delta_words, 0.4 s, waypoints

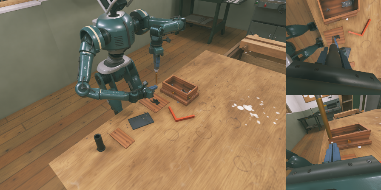R 51 779 1000, 69 21 70, 71 0 -70, 2. L 59 594 1008, 0 100 0, 28 0 -96, 35. Base. Camera 905, -3 65 76, 100 5 0

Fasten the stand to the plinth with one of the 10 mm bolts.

R right 0 close 1 L down 10 close 35 B500500500
